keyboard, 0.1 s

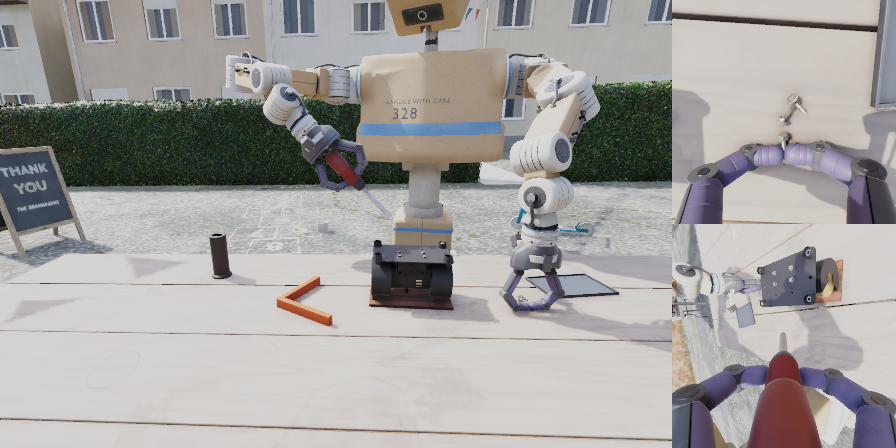R 41 135 796, 68 72 -14, -69 70 18, 23, tips 0 -20 130, 0 19 130. L 370 371 619, 0 100 0, 100 0 4, 0, tips 0 8 126, 0 -7 127. Base. Camera 366, -1 28 96, 100 2 0

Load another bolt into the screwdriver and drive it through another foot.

R> x15 L> r4
